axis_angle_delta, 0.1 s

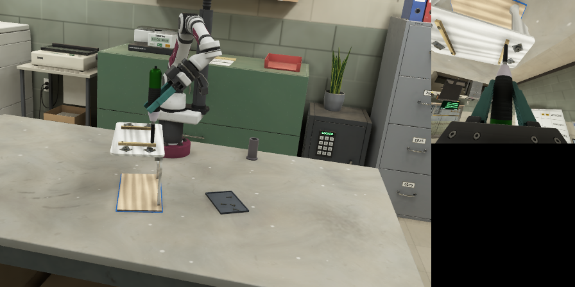R 491 63 313, 36 -61 -70, 87 50 0, 36. Camera 1778 473 669, -94 -15 -32, -19 98 9

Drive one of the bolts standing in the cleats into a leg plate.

position: 0.0 -0.1 -0.2; rotation: -0.83 -0.55 -0.04 0.2; gripper: 0.1
